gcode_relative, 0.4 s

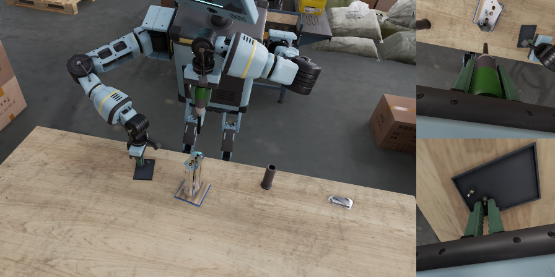R 385 -239 15, 0 0 -100, 100 5 0, 10. L 391 0 388, 0 0 -100, -3 -100 0, 36. Base. Camera 1244 134 1007, -73 -8 -67, -18 98 8

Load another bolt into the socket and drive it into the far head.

T1 G91 G1 X0.0 Y0.0 Z0.0 A0.0 B0.0 C0.0 S0.1
T2 G91 G1 X0.0 Y0.0 Z0.0 A0.0 B0.0 C0.0 S26.7
